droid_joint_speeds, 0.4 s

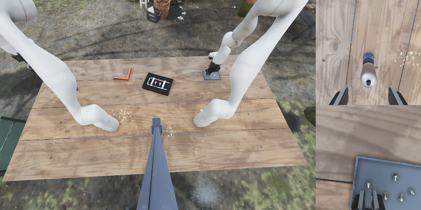R joints -17 38 4 109 -5 33 31, 465 -474 47, 0 0 -100, 12 -99 0, 10. L joints -15 33 55 83 154 -78 -28, 387 689 263, 0 1 -100, -99 -15 0, 58. Camera -104 -3 800, 36 -2 -93, -5 -100 0

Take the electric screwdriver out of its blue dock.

[0.00, 0.05, -0.01, 0.02, -0.01, -0.07, 0.00, 0.89, -0.05, 0.10, -0.06, 0.13, -0.09, 0.16, 0.08, 0.32]
